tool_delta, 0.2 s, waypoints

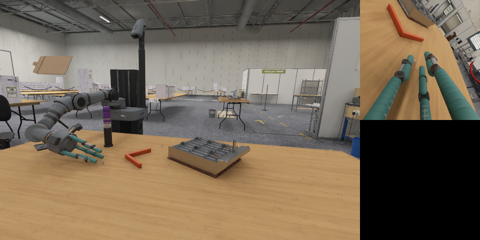R -336 289 669, 95 26 -19, 25 -97 -6, 34. Base. Camera 1086, 0 19 98, 100 -2 0

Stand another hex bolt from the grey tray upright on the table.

R501501499500500500499 B500499500
